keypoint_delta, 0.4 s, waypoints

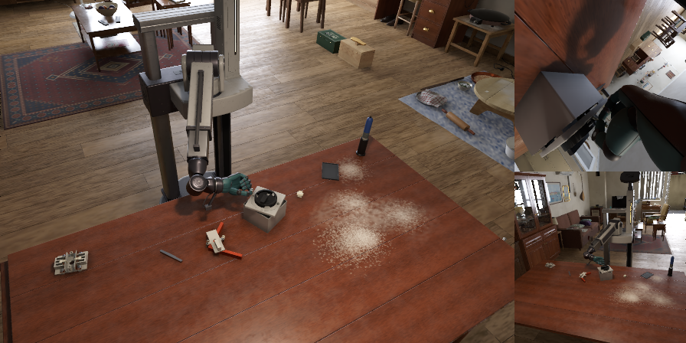R 24 1042 1063, 95 5 -31, 28 34 90, 0, tips 18 41 104, 20 54 103, 6 32 75, -8 29 67, -17 31 60. Base. Camera 1919, 2 66 75, 100 -3 0

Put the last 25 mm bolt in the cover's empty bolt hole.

R500500498500504502500503502t500502499i500499499m500500500r500500499l501500500 B500500500
